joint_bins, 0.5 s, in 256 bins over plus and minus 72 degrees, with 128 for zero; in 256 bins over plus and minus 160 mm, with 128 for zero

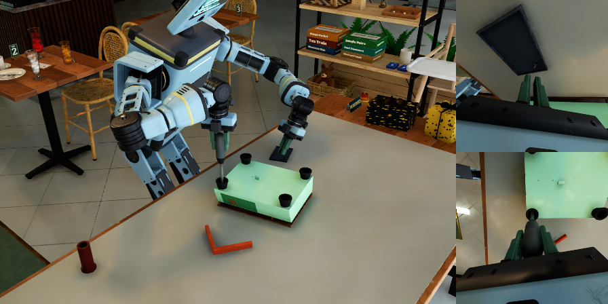R joints 103 67 -70 129 -86 101 -39, 379 -295 255, 0 1 -100, 98 17 0, 32. L joints 82 33 -78 86 -86 73 106, 464 94 44, -25 -43 -87, 86 -51 0, 8. Torso joints 443. Base. Camera 1046 -1544 1060, -39 77 -51, 90 44 -4

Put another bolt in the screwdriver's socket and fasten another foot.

126 128 127 128 126 126 128 0 128 128 128 128 128 128 128 20 128 128 128 128
